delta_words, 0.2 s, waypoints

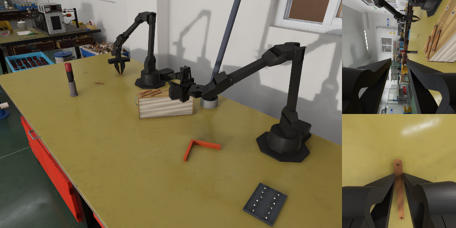R -358 633 1671, 0 100 -3, -88 -1 -48, 12. L -3 409 1011, -71 2 70, 2 100 -1, 26. Camera 664, 0 50 86, 100 -1 0

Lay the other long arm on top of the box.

R left 17 up 44 near 94 tipnear 11 ccw 16 tipleft 6 close 3 L left 17 down 6 away 10 ccw 4
